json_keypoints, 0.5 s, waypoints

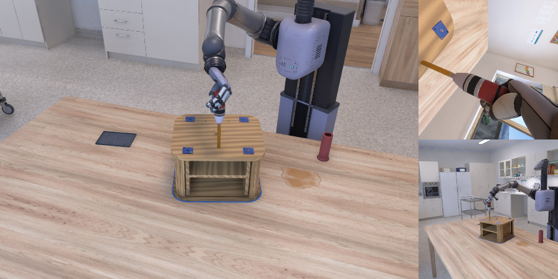R 676 99 368, 78 6 -62, -8 100 0, 0, tips 16 43 100, 17 47 106, 4 36 100, -11 40 102. Base. Camera 1387 764 912, -60 -57 -56, -69 72 1
{"arm": {"points": [582.4, 91.0, 442.6, 677.0, 88.6, 368.2, 675.4, 108.5, 368.2], "thumb": [15.7, 43.2, 99.7], "index": [17.4, 46.6, 105.6], "middle": [4.4, 35.8, 99.5], "ring": [-10.6, 40.2, 102.4]}, "base": [0.0, 0.0, 0.000]}

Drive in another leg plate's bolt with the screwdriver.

{"arm": {"points": [516.7, 149.9, 441.3, 609.8, 164.1, 366.2, 604.6, 183.4, 366.1], "thumb": [22.1, 66.6, 83.2], "index": [16.3, 17.8, 88.5], "middle": [4.4, 35.6, 99.4], "ring": [-10.6, 40.1, 102.4]}, "base": [0.1, 0.0, 0.000]}
